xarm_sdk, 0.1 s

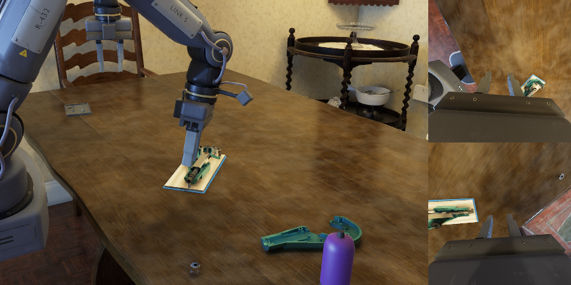R 431 -236 117, -20 1 -98, -66 -74 13, 30. L 431 171 222, -1 -1 -100, 94 -34 0, 36. Base. Camera -16 -1023 511, 50 78 -37, 84 -54 1
right.set_servo_cartesian([430.9, -236.3, 117.3, 172.6, 8.9, -43.0])
right.set_gripper_position(235)
left.set_servo_cartesian([430.9, 170.8, 221.7, -179.7, 0.5, 70.2])
left.set_gripper_position(281)
base.move(0.0, 0.0, 0.0)

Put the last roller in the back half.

right.set_servo_cartesian([406.2, -285.0, 115.5, 169.3, 12.8, -28.1])
right.set_gripper_position(312)
left.set_servo_cartesian([430.9, 170.8, 221.6, -179.7, 0.4, 70.4])
